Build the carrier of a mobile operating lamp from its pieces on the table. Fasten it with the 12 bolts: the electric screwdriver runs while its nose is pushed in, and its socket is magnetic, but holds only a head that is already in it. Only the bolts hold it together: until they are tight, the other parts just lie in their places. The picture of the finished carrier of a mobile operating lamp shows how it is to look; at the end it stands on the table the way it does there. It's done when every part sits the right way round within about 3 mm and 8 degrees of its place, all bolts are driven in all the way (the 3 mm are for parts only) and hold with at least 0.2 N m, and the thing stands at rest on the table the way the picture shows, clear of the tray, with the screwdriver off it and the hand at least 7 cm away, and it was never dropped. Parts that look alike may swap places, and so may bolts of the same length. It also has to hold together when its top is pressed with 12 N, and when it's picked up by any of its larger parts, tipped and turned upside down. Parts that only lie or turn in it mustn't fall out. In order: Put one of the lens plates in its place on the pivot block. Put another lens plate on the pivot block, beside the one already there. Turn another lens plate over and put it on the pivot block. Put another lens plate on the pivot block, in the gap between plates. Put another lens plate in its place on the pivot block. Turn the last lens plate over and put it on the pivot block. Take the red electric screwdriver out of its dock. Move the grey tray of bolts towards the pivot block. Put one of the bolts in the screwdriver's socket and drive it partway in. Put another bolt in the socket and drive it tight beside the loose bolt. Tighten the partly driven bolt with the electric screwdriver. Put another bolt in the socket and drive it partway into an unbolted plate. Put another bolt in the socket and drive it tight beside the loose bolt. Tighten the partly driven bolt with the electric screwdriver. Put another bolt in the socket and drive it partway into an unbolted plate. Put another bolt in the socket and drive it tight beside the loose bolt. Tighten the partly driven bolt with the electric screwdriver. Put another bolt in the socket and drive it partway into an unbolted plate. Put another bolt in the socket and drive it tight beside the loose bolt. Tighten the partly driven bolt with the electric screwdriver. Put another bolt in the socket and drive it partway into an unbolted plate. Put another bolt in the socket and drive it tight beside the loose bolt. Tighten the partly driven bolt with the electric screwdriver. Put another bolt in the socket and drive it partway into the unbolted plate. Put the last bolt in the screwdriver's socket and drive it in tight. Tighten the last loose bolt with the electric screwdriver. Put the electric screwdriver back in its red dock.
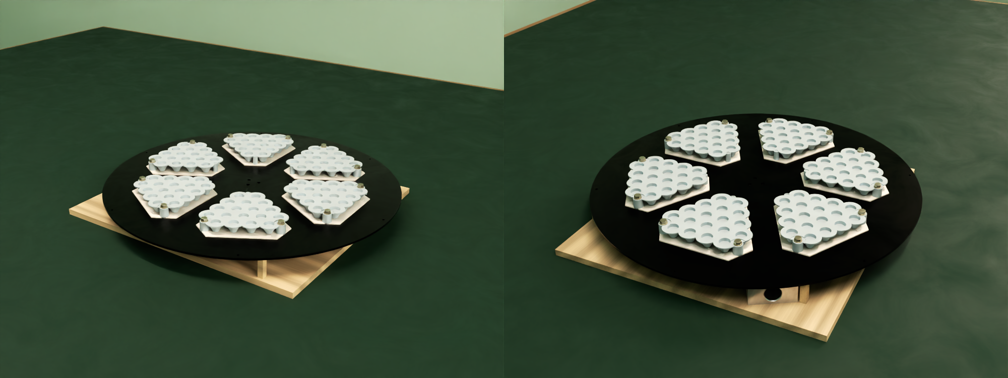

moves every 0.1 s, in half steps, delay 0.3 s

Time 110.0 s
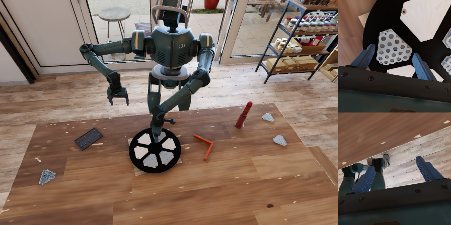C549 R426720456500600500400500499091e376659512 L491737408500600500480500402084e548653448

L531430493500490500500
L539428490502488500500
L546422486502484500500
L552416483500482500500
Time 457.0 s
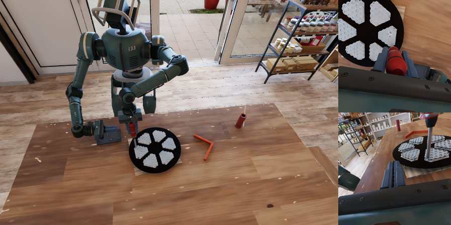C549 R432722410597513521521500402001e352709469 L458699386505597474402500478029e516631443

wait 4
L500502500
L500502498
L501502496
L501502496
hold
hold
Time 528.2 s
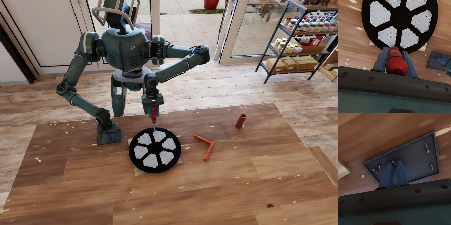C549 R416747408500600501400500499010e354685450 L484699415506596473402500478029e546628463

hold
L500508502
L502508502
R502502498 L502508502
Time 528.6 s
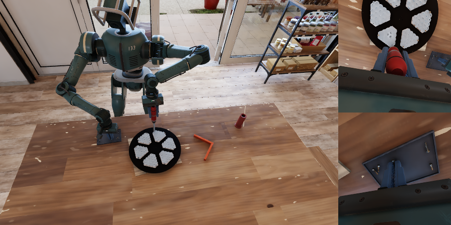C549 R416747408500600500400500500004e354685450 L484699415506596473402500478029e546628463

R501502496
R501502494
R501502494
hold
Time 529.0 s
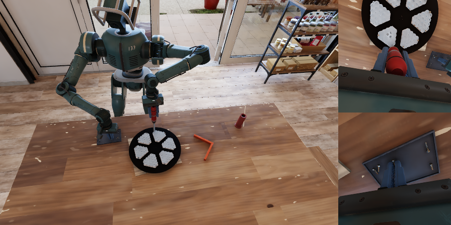C549 R416747408500600500400500499004e354685450 L484700415505596473402499478029e546628464

L502506500
R499502496500500500495
hold
hold
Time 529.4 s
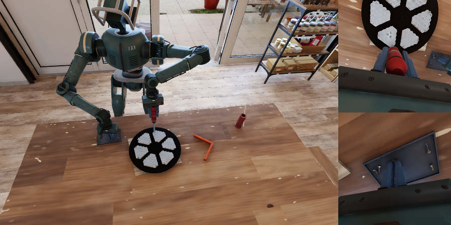C549 R416747407500600501400500499004e355685449 L484700415505596473402499478029e546628464

L500508502
hold
hold
hold
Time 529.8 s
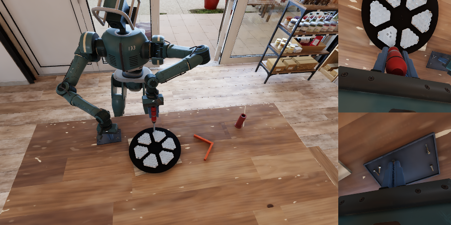C549 R416747407500600501400500499001e355685449 L484700415505596474402499478029e546628463

hold
L500506500
hold
hold
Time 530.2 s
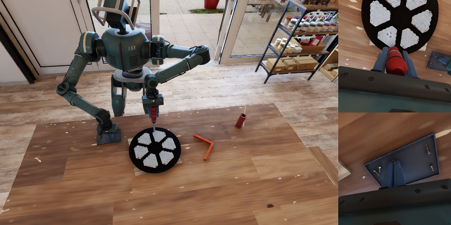C549 R416747407500600501400500499001e355685449 L484700415505596473402499478029e546628463

hold
hold
hold
hold
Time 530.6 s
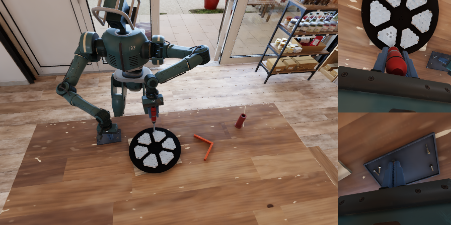C549 R416747407500600501400500499001e355685449 L484700415506596474402500478029e546628463

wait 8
R500498500
R500494498 L500510502
R502484498
R502470500500498498500 L500510502
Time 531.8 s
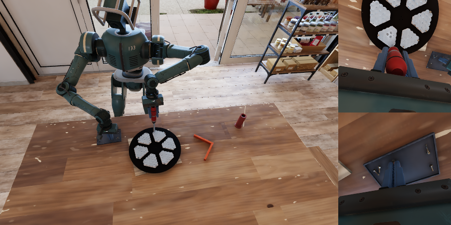C549 R416747407500600501400500499001e355685449 L484700415506596474402500478029e546628463

R502464502499494494500
R504466501502486489500
R511474502504474481500
R515482503502464471500
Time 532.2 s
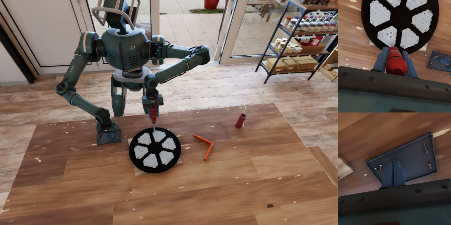C549 R416743407501600500400501499001e354684449 L484701415506596473402500478029e546629463

R517488505500458463500
R517490503498454460500 L500508502
R517488503493454458500
R517488503491454455500
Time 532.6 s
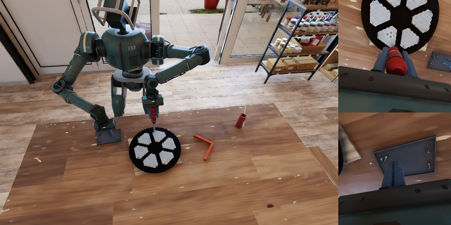C549 R419737407515599503403515481001e350683450 L484701415506596473402500478029e546629463

R517488503489454455500 L500508502
R515490503485456456500
R513488503480460455500 L502508500
R513486503478462452500 L500508500
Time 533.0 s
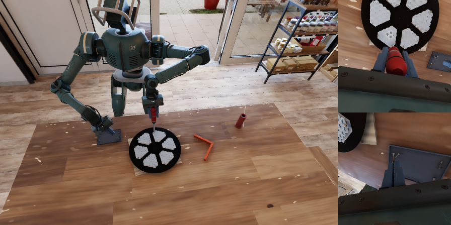C549 R422734408543590508425541449001e344686455 L484701415506596473402500478029e546629463

R513484503474464452500
R513484503472466453500 Le496496499
R513484503470470453500
R515484503467472452500
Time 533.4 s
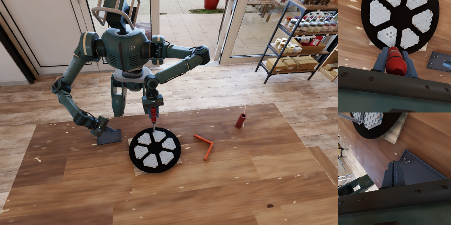C549 R425732408565575513456551426001e341692460 L484701415506596474402500478029e546629463

R515484503465476450500
R513484503465480450500
R511484502466484454500
R508486500469488459500
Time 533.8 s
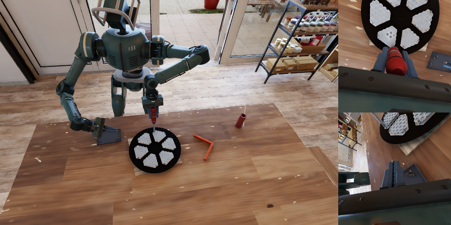C549 R429727409586548518498538408001e343700464 L484701415506596474402500478029e545628463

R508490500475492468500
R506494501484496481500
R502498502492498489500
hold
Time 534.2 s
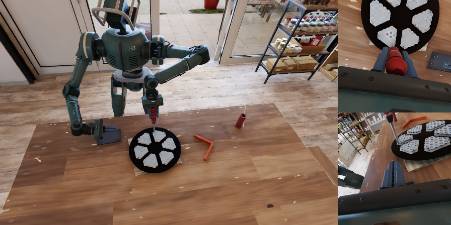C549 R431723410596521520518510402001e349706468 L484701415506596474402500478029e545628463

hold
hold
hold
hold
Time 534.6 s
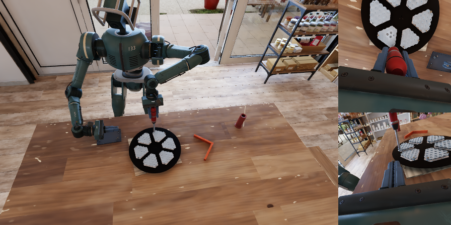C549 R432722410597513520521500402001e351708468 L484701415506596474402500478029e545628463

L500502498
L500496498
L500496498502494500500
L502498500500490500500
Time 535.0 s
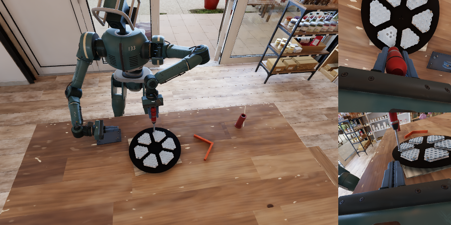C549 R432722410597513521521500402001e351708468 L484701415506596474402500478029e545628463

L502494500
L500490500500498500500
L500486500500498500500
L498486500
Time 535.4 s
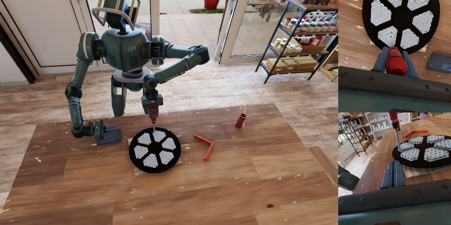C549 R432723410597513521521500402001e351708468 L484700414507596475403500474029e545627463

R500500500
hold
hold
hold
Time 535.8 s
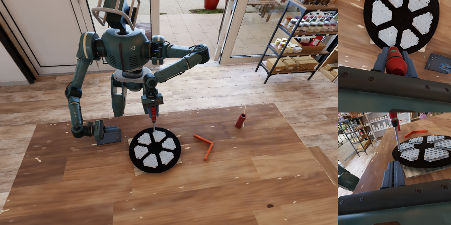C549 R432722410597513521521500402001e351708468 L484698414507597475404500473029e545627463

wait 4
L502496502
L508492500500502500500
L518490498
L527492494500502500500
L537494492500504500500
L545494489
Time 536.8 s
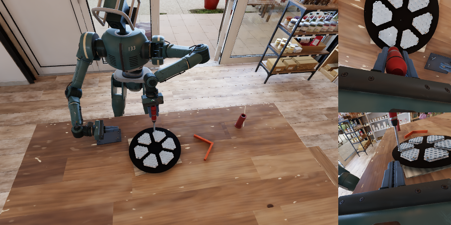C549 R432722410597513521521500402001e351708468 L485698414507597475404500474029e545627464

L547496490500504500500
L543500491
L533502493498502498500e514504519
L524502497500502498500
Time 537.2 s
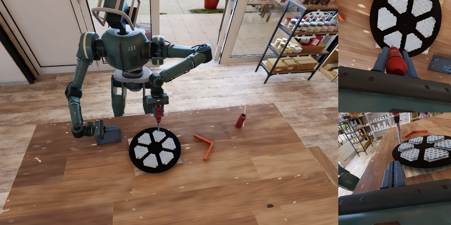C549 R432722410597513521521500402001e351708468 L491697413506597475403500476029e550629468

L512500500500502500500
L506502499
hold
hold
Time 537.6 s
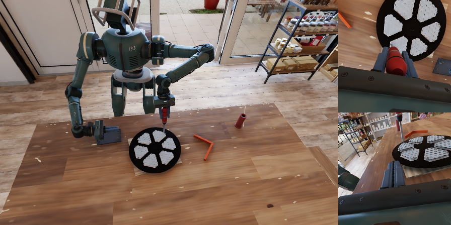C549 R432722410597513521521500402001e351708468 L500697411506596474402500478029e554631473

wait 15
L500500502
L500502502
L502504500
L500506500
